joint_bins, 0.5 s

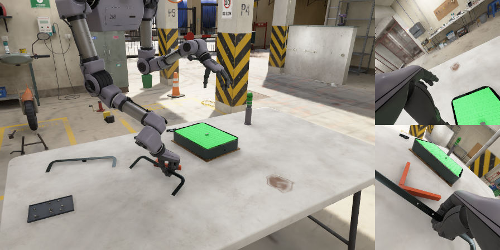R joints 4 -5 65 31 -62 -87, 373 -132 25, -1 -4 -100, 28 96 -4, 0, tips 15 47 122, 21 54 125, 5 50 123, -12 43 56, -28 40 51. L joints -14 7 131 11 -75 -4, 400 269 321, 8 -2 -100, -98 17 -9, 96, tips 15 13 122, 26 -106 124, 5 -106 125, -16 -106 122, -40 -102 103. Torso joints 676. Base. Camera 954 -956 641, -47 80 -37, 87 50 -1

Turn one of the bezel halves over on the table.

130 129 121 128 131 127 0 128 126 129 128 130 128 128 128 128 128 128 128 128 128 128 128 128 128 128 128 128 255 128 128 128 128 128 128 128 128 128 128 128 128 128 128 128 128 128 128 128
